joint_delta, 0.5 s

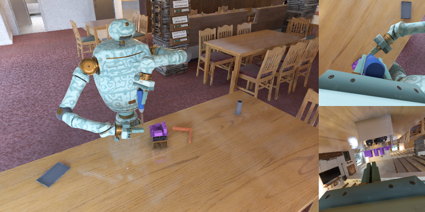R joints 31 45 -46 102 130 -41 113, 464 -82 145, 25 94 -22, -97 26 0, 3. L joints 109 10 -86 91 124 -91 39, 470 -76 344, 12 -32 -94, -94 -35 0, 32. Torso joints 321. Base. Camera 1409 -492 930, -74 42 -52, 50 86 -2

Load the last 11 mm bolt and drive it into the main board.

R500500500500500500500497 L480509491520472516502468
